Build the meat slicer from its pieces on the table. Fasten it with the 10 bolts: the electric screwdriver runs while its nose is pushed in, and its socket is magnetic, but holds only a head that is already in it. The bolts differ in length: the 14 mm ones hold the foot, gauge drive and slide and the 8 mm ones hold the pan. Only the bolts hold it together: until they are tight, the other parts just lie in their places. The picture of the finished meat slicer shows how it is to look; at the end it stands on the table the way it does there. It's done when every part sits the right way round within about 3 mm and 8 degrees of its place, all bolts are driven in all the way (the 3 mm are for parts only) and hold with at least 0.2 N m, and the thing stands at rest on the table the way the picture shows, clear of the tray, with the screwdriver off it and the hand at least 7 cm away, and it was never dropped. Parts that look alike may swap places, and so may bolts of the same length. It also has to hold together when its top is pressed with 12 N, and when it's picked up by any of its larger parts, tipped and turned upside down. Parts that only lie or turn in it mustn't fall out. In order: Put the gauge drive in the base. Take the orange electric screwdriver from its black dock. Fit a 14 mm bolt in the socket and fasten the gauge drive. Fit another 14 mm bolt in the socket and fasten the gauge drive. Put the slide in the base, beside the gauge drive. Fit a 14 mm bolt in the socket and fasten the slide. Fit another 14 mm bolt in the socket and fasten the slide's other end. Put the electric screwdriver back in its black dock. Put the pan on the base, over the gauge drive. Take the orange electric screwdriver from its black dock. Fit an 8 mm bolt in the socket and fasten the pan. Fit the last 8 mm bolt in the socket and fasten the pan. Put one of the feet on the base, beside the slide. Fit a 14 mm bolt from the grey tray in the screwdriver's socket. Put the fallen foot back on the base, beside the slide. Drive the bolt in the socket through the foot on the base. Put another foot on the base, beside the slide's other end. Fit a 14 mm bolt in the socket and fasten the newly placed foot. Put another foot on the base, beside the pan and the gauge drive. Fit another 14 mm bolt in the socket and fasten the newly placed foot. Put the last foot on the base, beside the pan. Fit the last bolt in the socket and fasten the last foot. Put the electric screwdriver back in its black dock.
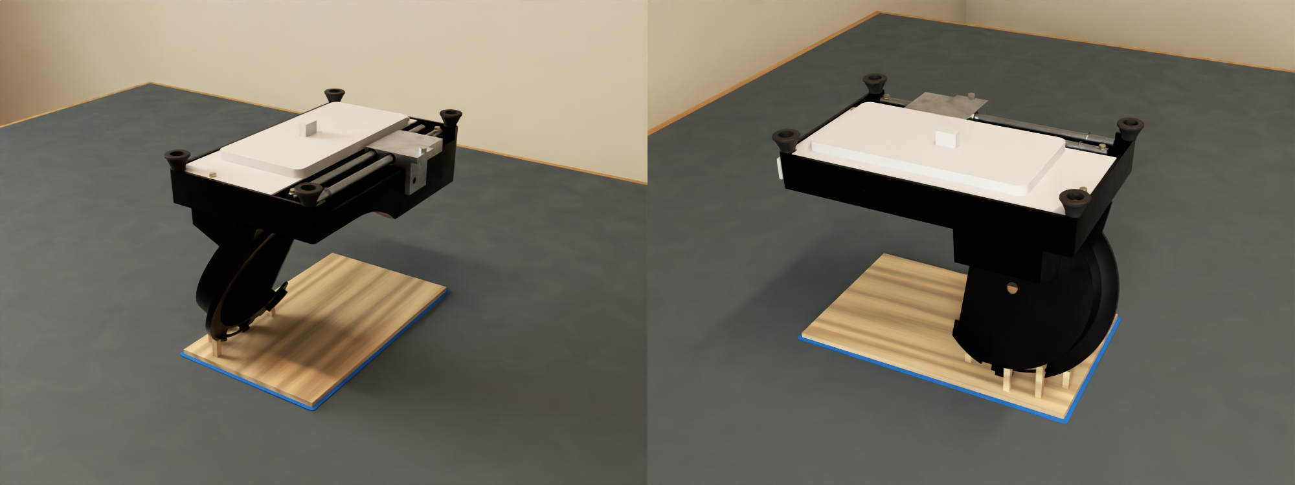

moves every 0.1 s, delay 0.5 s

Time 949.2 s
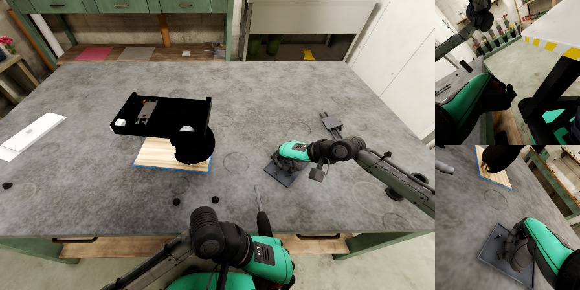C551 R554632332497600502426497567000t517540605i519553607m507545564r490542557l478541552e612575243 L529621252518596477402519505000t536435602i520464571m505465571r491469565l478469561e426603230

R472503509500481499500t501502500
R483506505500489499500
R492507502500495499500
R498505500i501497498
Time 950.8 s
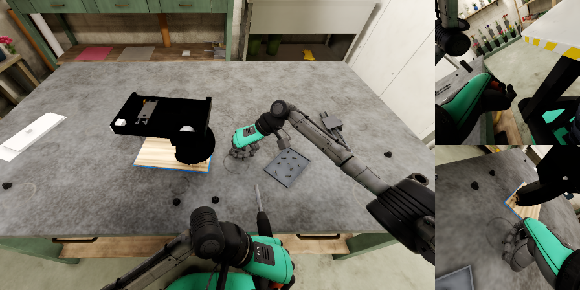C551 R523632344504600499400504499000t518539605i519555607m507545564r490542558l478541552e583579274 L529621252518596477402519505000t537436603i520464571m505465571r491469565l478469561e427603230

Rr500500502 Li502493483
hold
Rr500499502l501499502
Rr500499501
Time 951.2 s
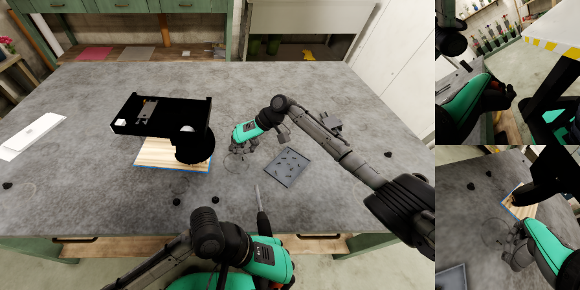C551 R523630346504600499400504499000t518538606i519556608m507544572r490541563l478540557e582578276 L529621252518596477402519505000t536435602i520464571m505465571r491469565l478469561e427603230

Rl501499501 Lt497491495
Lm500491483
hold
hold
hold
hold
hold
hold
Lr500490488
hold
hold
hold
Li501493483
Lt498490494
hold
hold
hold
hold
Lt497490493
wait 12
Lr501489488
hold
Ri500499500
R499502500500498500500t500504500i501495500 L500500506500499501500
R498506500500496500500 L500501515498499501500t497491495
R497509500500495501500t500504500i501495500 L500503527495498501500
R498510501500495501500t500501499i500499499 L501506539492497502500
R499508501500497500500t500503498i500496498m500500498r500500498l500500498 L502508545491497502500i502493483e519501525
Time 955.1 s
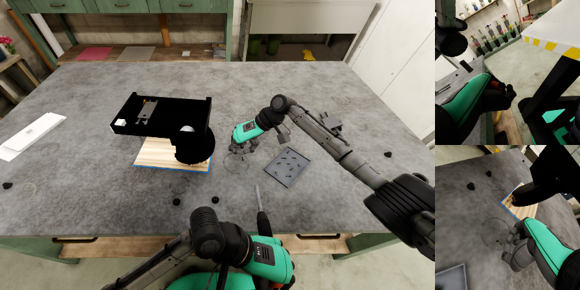C551 R523630346504600499400504499000t518538606i518557608m507544574r490540566l479539560e583578276 L529621252518596477402519505000t536435602i520464571m505465571r491469565l478469561e427603230

R500505500t500504497m500500497r500500497l500500497 L502507545492497502500e516498528
Rm500500497r500500497 L501507538494497501500e506494531
R500501499t501504498m500500497r500500497l501500497 L500507530497498501500
Rm500500497r500500497 L498507521t498490494e500494516
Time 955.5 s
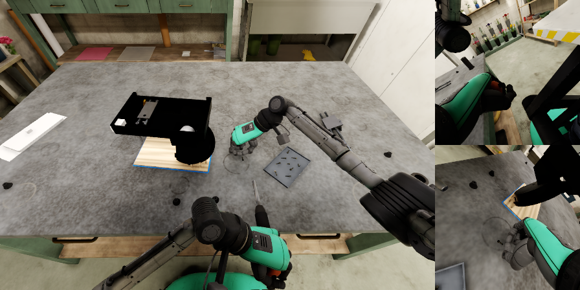C551 R523632346503600500400503495000t518541607i519553608m507544574r490540566l479539560e581578277 L529622258517595473402518503000t536436603i520464571m505465571r491469565l478469561e429603234

Rm500500497r500500497l500501498 L499504513e497495512
Rm500500497r500500497l500501498 L500502506
Rm500500497r500501498l500501498
Rm500500497r500501498l500501498 Lt497490493
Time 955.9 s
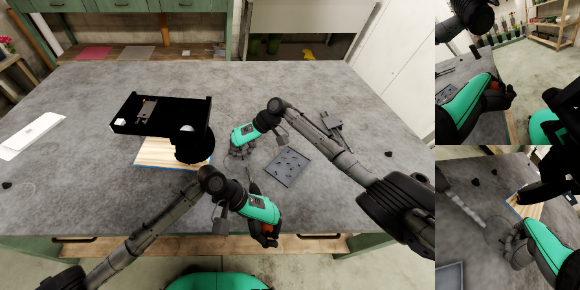C551 R522634346503600500400503492000t517541606i519552607m507544571r490540563l479539557e579578277 L530625276516591461401516496000t536436603i520464571m505465571r491469565l478469561e435602246

L499498500
Rr500501499
Rr500501499
Lr500490488
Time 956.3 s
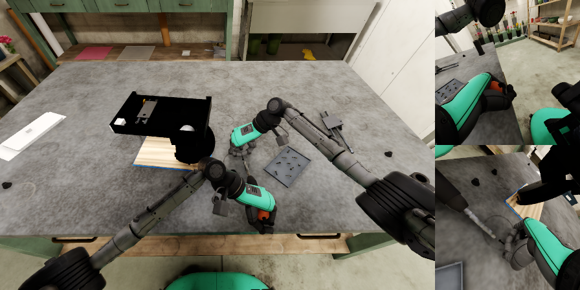C551 R522634346503600500400503492000t517541606i519552607m507544567r490540560l479540554e579578277 L530628282515590459401515495000t537436603i520464571m505465571r491469565l478469561e435600251

Lm501491483
hold
hold
hold
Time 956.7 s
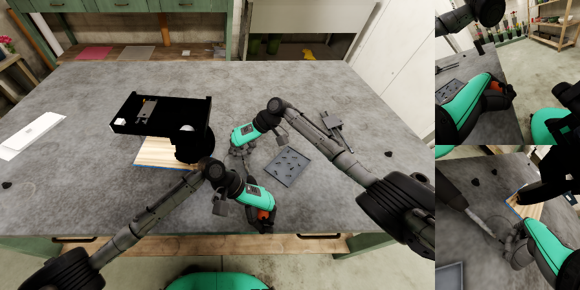C551 R522634346503600500400503492000t517541606i519552607m507544564r490542558l479541552e579578277 L530628283516590460401515495000t537435602i520464571m505465571r491469565l478469561e435600251

hold
hold
hold
Lm500491483
hold
hold
hold
Li501492483l499491486
hold
hold
Ll499490487
hold
hold
Lr501490488
hold
hold
hold
hold
hold
Ll500490487
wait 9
Li502493483l499490488
hold
hold
L500500501
L500501502
L500501502
L501502502
L500502503
L500501503
L500500503e497497505
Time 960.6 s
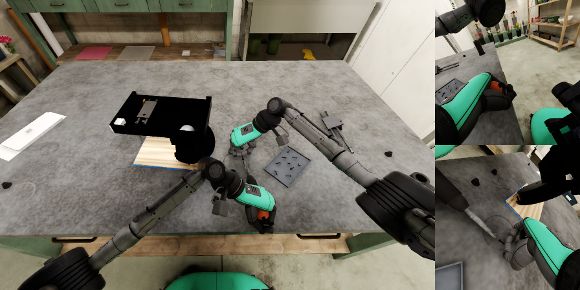C551 R522634346503600500400503492000t517541606i519552607m507544564r490542557l479541552e579578277 L530628283516590460401515495000t536435602i520464571m505465571r491469565l478469561e435600251

L500499503
L499499503e495496507
L500499502e494496507
Ll500490487
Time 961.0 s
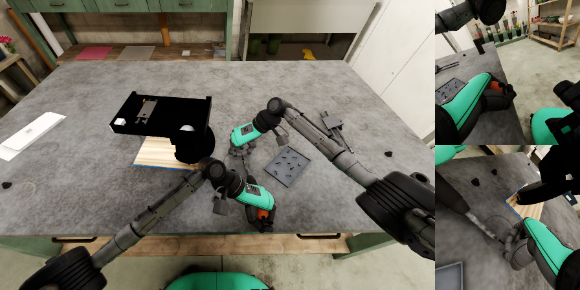C551 R522634346503600500400503492000t517541606i519552607m507544564r490542557l479541552e579578277 L530629284515590460401515495000t536435602i520464571m505465571r491469565l478469561e435600252

Lr500490487
hold
hold
hold
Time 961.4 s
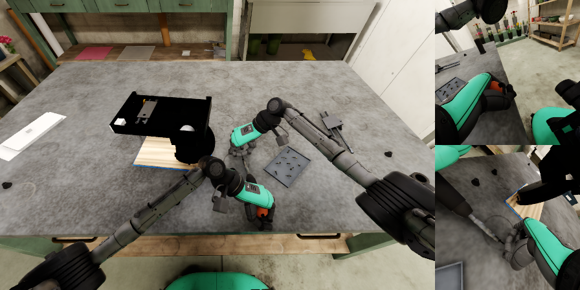C551 R522634346503600500400503492000t517541606i519552607m507544564r490542557l479541552e579578277 L530630285516590460401515495000t536435602i520464571m505465571r491469565l478469561e434599254

hold
hold
hold
Ll500491488
Lt497491495r501490488
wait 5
L500500500t497490494
L500501499
Ll499491488
hold
hold
hold
Lt497490493
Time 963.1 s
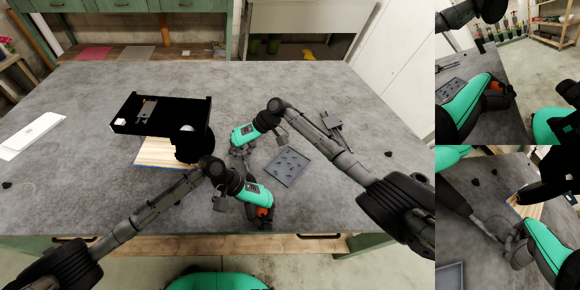C551 R522634346503600500400503492000t517541606i519552607m507544564r490542557l479541552e579578277 L530630285516590460401515495000t536436603i520464571m505465570r491469565l478469561e433598255

Lm500491483
hold
Li501492484l500491488
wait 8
L499500499
L498500498i502493483
L498499497
hold
L499499500
L499499501
L499499502t498491495
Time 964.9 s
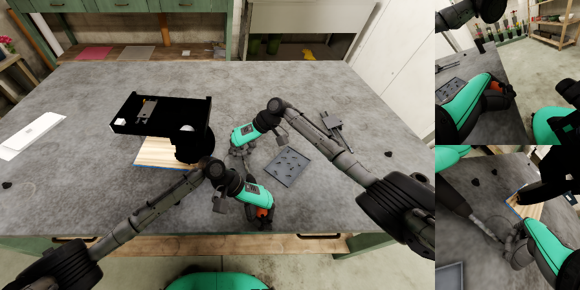C551 R522634346503600500400503492000t517541606i519552607m507544564r490542557l479541552e579578277 L530630285515591461401515496000t536435602i519464572m505465571r491469565l478469561e433598255

L499499503
hold
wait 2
Lt498490494
hold
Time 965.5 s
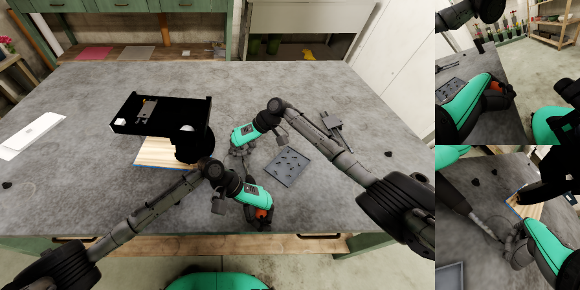C551 R522634346503600500400503492000t517541606i519552607m507544564r490542557l479541552e579578277 L529630285515591461401515496000t536435602i520464572m505465570r491469565l478469561e432598254

hold
hold
Lt497490493
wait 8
L500500500
L500500504r500489489
L499500509
L500500506
L501500498
L500499499m501491483r500490488
L500499504
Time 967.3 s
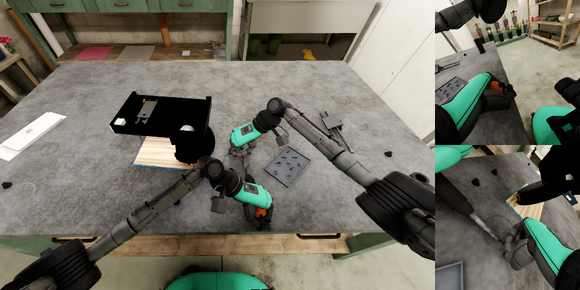C551 R522634346503600500400503492000t517541606i519552607m507544564r490542557l479541552e579578277 L529630285515591461401515496000t537435602i520464572m505465570r491469565l478469561e432598255

L500500503i501493483
L499499498
L499499500
L499499505
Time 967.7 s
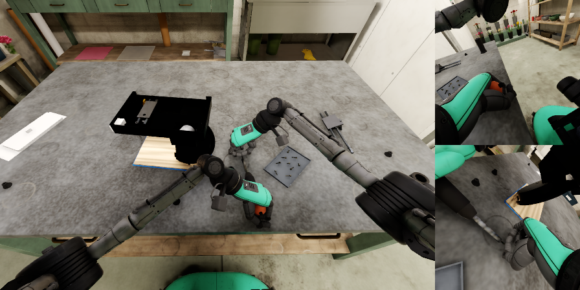C551 R522634346503600500400503492000t517541606i519552607m507544564r490542557l479541552e579578277 L529630286515591461401515496000t537435602i520464572m505465571r491469566l478469561e433598255

L499500507
Ll501491488
Lm500491483r501490488
hold
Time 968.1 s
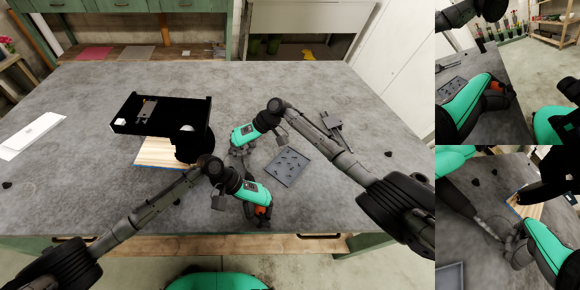C551 R522634346503600500400503492000t517541606i519552607m507544564r490542557l479541552e579578277 L529630286515591461401515496000t537435602i520464572m506465571r491469565l478469561e433598255

hold
Lt497491495
Ll500491488
hold
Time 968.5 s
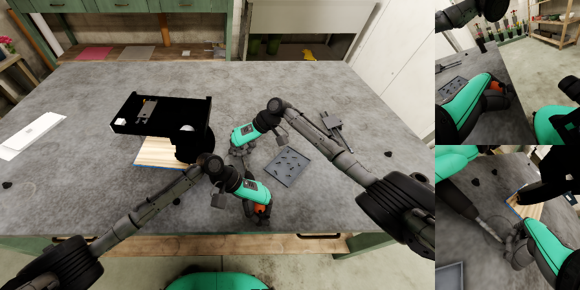C551 R522634346503600500400503492000t516541606i519552607m507544564r490542557l479541552e579578277 L529630288515591461401515496000t537435602i520464572m506465571r491469565l479469561e433598256

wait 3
R500499500
R500497500 Lt497490494
R500493501i501497498 L500498501l499491488
R500489501 L500497499
R500488502 L498494496
R500490502 L495490492
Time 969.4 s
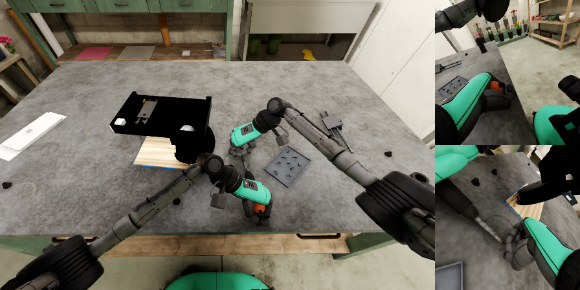C551 R522634346503600500400503492000t516541606i519552607m507544564r490542557l479541552e579578277 L529630288515591461401515496000t537436603i520464572m506465571r491469565l479469561e433598256

R500493501 L493488491t497490493
L493489492500500500500
L494492494i502493483
Lr500490487l500491488
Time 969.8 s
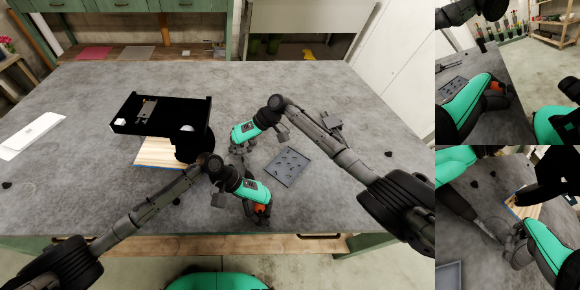C551 R522631347503600500400503492000t517541606i520552607m507544564r490542557l479541552e580577277 L529630287515591461401515496000t536436603i520464572m505465571r491469565l478469561e433597256

hold
hold
hold
hold
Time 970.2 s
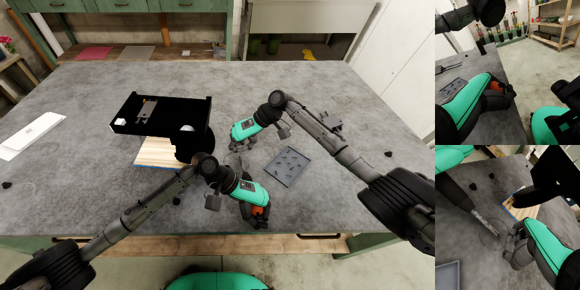C551 R522628347503600500400503492000t517541606i520552607m507544564r490542557l479541552e580576278 L526625284516590460401515495000t536435602i520464572m505465571r491469565l478469561e429598254

hold
hold
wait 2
Lr501490488
hold
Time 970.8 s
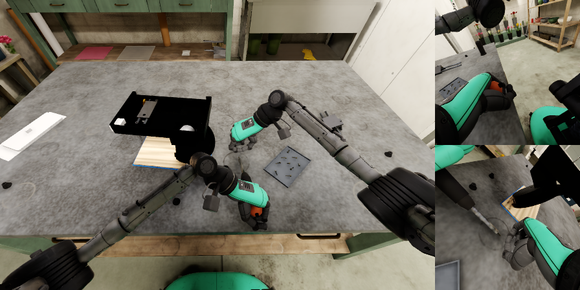C551 R522628347503600500400503492000t517541606i520552607m507544564r490542557l479541552e580576278 L526625284516590460401515495000t536435602i520464572m505465570r491469565l478469561e429598254

hold
hold
Li502493482
hold
hold
hold
Lt497491495
hold
hold
hold
hold
Ll501491488
hold
Lt498490494m500491483
hold
Ll500492488
Li501493483
Lt497490493
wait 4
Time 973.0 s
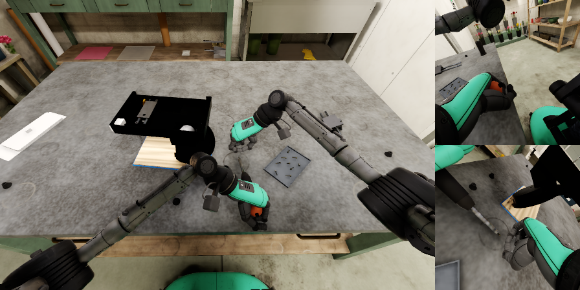C551 R522629347503600500400503492000t517541606i520552607m507544564r490542557l479541552e580576278 L526625284516590460401515495000t537436603i520464571m505465570r491469565l478469561e429598254

hold
hold
hold
hold
hold
hold
Ll500492488
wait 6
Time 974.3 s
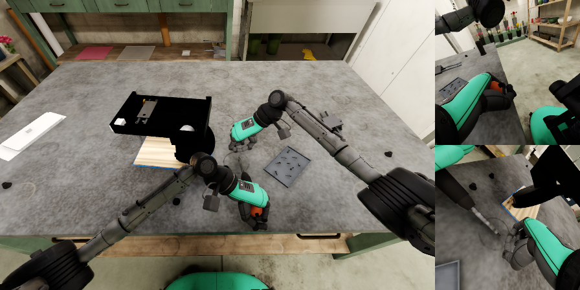C551 R522629347503600500400503492000t517541606i520552607m507544564r490542557l479541552e580576278 L526625284516590460401515495000t537435602i520464571m505465570r491469565l478469561e429598254

hold
hold
hold
Li502493483
hold
hold
hold
hold
Lt497491495
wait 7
Lt497490494
hold
hold
hold
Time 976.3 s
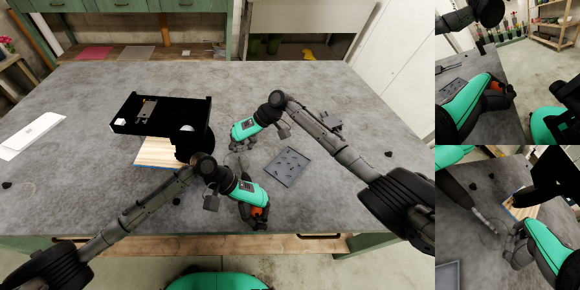C551 R522629347503600500400503492000t517541606i520552607m507544564r490542557l479541552e580576278 L526625284516590460401515495000t537435602i520464571m505465570r491469565l478469561e429598254

Lt497490493
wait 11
Lr500489489
hold
hold
hold
hold
hold
Lt497491495i501493483
Lr500490488
hold
Lm501491483
Lr501490488
hold
hold
hold
hold
Lt497490494
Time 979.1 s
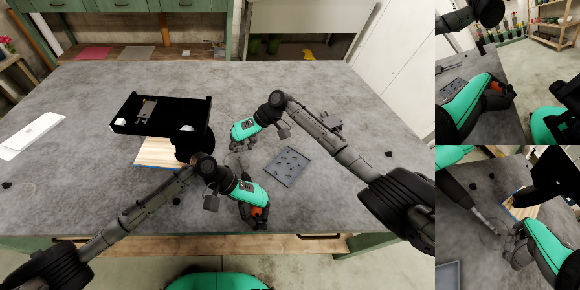C551 R522629347503600500400503492000t517541606i520552607m507544564r490542557l479541552e580576278 L526625284516590460401515495000t536435603i519464571m506465571r491469565l478469561e429598254

Lm500491483
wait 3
Lt497490493
hold
Li502493483l501491488
hold
hold
Lt498491494
hold
Ll500492488
hold
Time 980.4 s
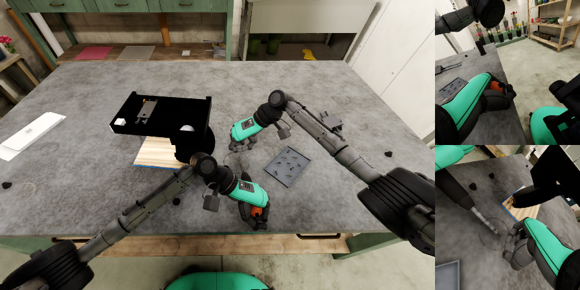C551 R522629347503600500400503492000t517541606i520552607m507544564r490542557l479541552e580576278 L526625284516590460401515495000t536435602i520464571m505465570r491469565l478469561e429598254

hold
hold
hold
hold
Lr501490487
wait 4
Lt497491495
hold
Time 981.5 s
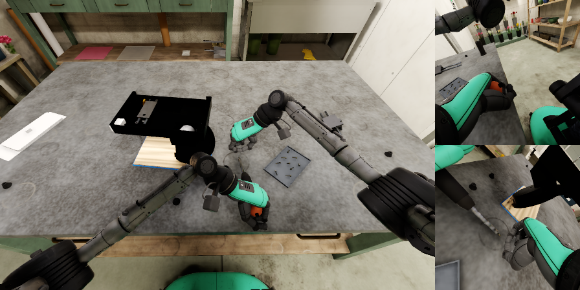C551 R522629347503600500400503492000t517541606i520552607m507544564r490542557l479541552e580576278 L526625284516590460401515495000t537435602i520464571m505465570r491469565l478469561e429598254

hold
hold
hold
Lr500490488
hold
hold
Ll500492489
hold
hold
Ll499489488
hold
hold
hold
hold
hold
hold
Lt497490494
hold
Ll499490487
Lr501489488
hold
Lt497490493
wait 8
Ll499489487
hold
Li501493483
hold
hold
Lt497491495
hold
hold
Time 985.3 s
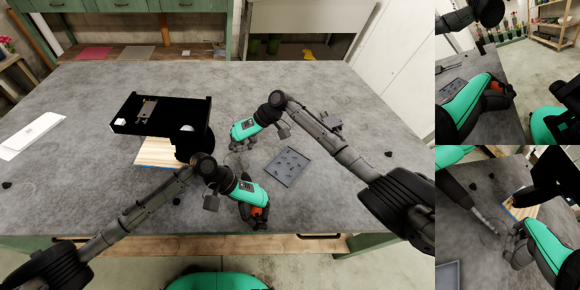C551 R522629347503600500400503492000t517541606i520552607m507544564r490542557l479541552e580576278 L526625284516590460401515495000t537435602i520464571m505465570r491469565l478469561e429598254

hold
hold
hold
Ll500489487
hold
Ll500490487
Lt498491494
Ll500491488
Li502493483
Lm500491483
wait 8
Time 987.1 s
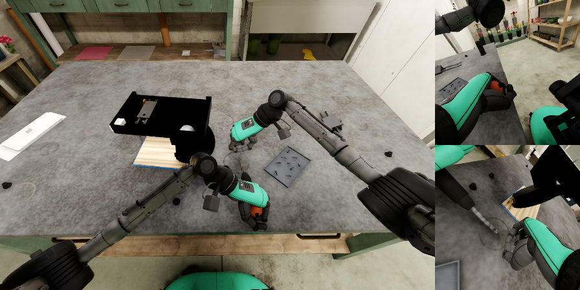C551 R522629347503600500400503492000t517541606i520552607m507544564r490542557l479541552e580576278 L526625284516590460401515495000t537435602i520464571m505465570r491469565l478469561e429598254

Ll499491488
Lr500489489
hold
Lt497491494
hold
hold
Lt497491494
hold
Lr500490488
Lt497491495l500491488
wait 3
Lr501490488
hold
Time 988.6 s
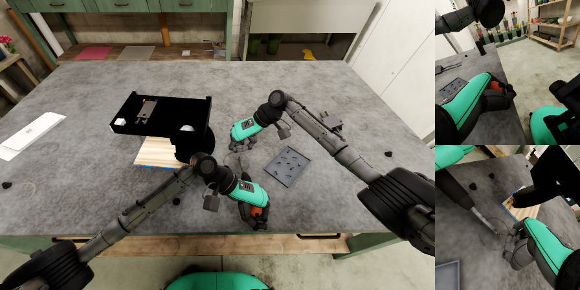C551 R522629347503600500400503492000t517541606i520552607m507544564r490542557l479541552e580576278 L526625284516590460401515495000t537435602i520464571m505465570r491469565l478469561e429598254

Ll501491488
hold
hold
Ll499489487
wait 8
Li501493483
hold
hold
hold
Ll499490487
hold
Lm501491483
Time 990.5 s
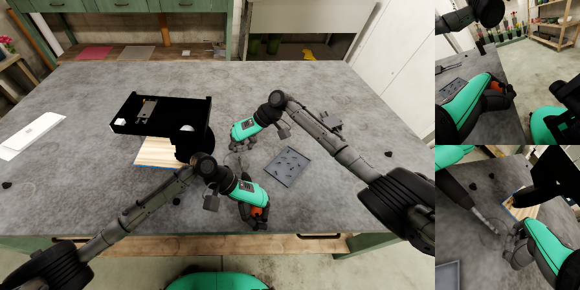C551 R522629347503600500400503492000t517541606i520552607m507544564r490542557l479541552e580576278 L526625284516590460401515495000t536435602i519464571m505465570r491469565l478469561e429598254

hold
Li502493483
hold
hold
hold
Lm500491483
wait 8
Ll499489487
hold
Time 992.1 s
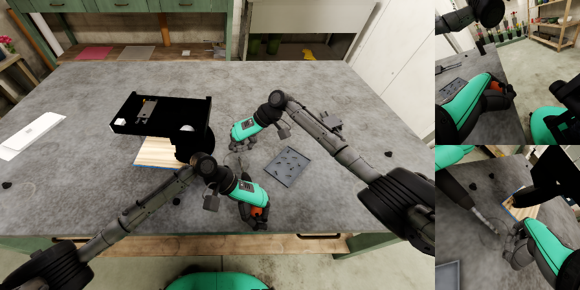C551 R522629347503600500400503492000t517541606i520552607m507544564r490542557l479541552e580576278 L526625284516590460401515495000t536435602i520464571m505465570r491469565l478469561e429598254

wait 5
Lt498491494
hold
hold
hold
L498498499
L493495496
L486491493
L479484490502499499500
R499497500 L479475489502498498500
R499490500500500501500 L487465492501497496500l500489487
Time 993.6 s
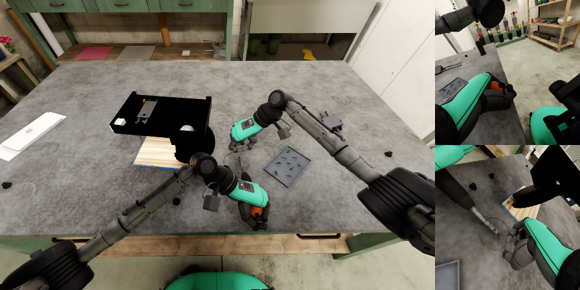C551 R522629347503600500400503492000t517541606i520552607m507544564r490542557l479541552e580576278 L525625284516590460401515495000t537435602i520464571m505465570r491469565l478469561e429598254

R498480500499500502500 L496457496501497495500
R495468501498501504500 L502453498501496494500
R492459501497502506500 L506452499501496494500
R491454501496502508500 L507450500502496493500t497491495
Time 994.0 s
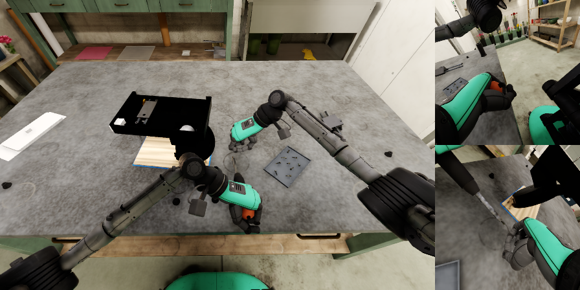C551 R522629347503600500400503492000t517541606i520552607m507544564r490542557l479541552e580576278 L519620281517590461401516494000t537435602i520464571m505465570r491469565l478469561e423597251

R490452501496502509500 L508448500502496493500
R489452500496502509500e500489508 L508448499502495493500
R489452500496502509500 L507449499502495493500
R489452500495502509500 L507449499502495493500l499489487
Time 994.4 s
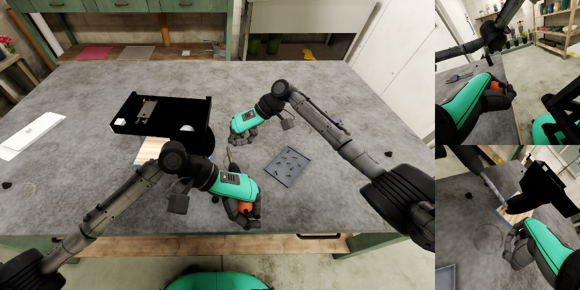C551 R520616348497600497400497494000t517541606i520552607m507544564r490542557l479541552e581574279 L518599279528589463404525488000t537435602i520464571m505465570r491469565l479469561e419596251

R488452501495502509500 L507450499501495493500
R486454501495503509500 L507451499501496493500
R481459501496503510500 L506451499502496493500e519492520
R474468502496502510500 L507451499502495493500
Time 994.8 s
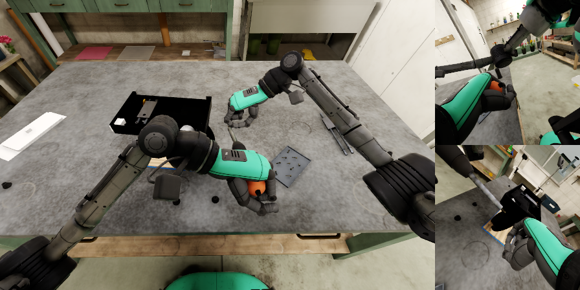C551 R516597348486599493401486497000t517541606i520552607m507544564r490542557l479541552e581571282 L522580279539586467408535482000t537435603i520464571m505465570r491469565l479469561e422595255

R466479503496502509500 L508451500502495493500l499489488e509481527
R458489504496502509500 L507451500502495493500t497490494e500472532
R452497504496503509500 L507450500502495493500e497467533
R451501504496503509500 L507451500502495493500e501467530
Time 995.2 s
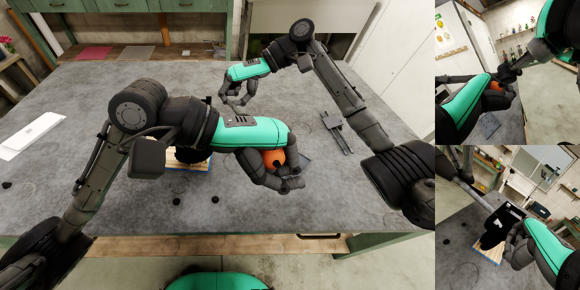C551 R509577348472595487404472502000t517541606i520552607m507544564r490542557l479541552e578566286 L525559279550582471413544477000t537435603i520464571m505465570r491469565l478469561e427592263

R452503503496502509500 L508451499502495493500e501464528
R453507502496502510500 L509449499502495493500e497457528
R455513502496503510500 L508448499502495493500e500456525
R458520502497503509500 L507449499502495493500t497490493e500456521
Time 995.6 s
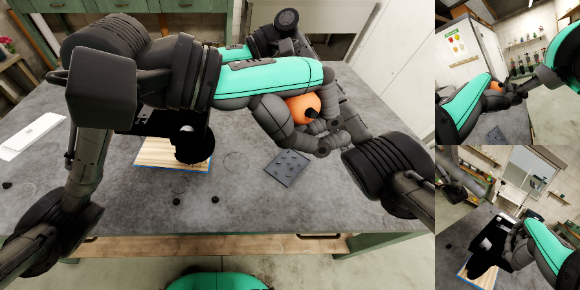C551 R490569350457588481410458508000t517541606i520552607m507544564r490542557l479541552e567565290 L529535279561575477422555470000t537435603i520464571m505465570r491469565l478469561e432581278

R464522501497503507500e479503497 L508450499502495493500e498455517
R474517501498502506500e488499499 L507450499502495493500e496453513
R485510502499502504500 L504453500501494492500
R494506501 L498460505499493492500
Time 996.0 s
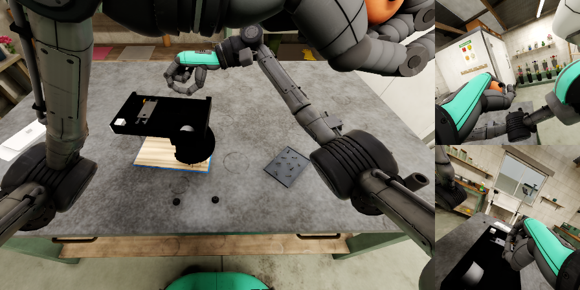C551 R472571351446581477416448512000t517541606i520552607m507544564r490542557l479541552e556565290 L533516279569570482429562467000t537435603i520464571m505465570r491469565l478469561e432568287

R499502500 L489470511496491491500
L476484519492489489500
L465495526489488488500l498490487
L460500529488487488500
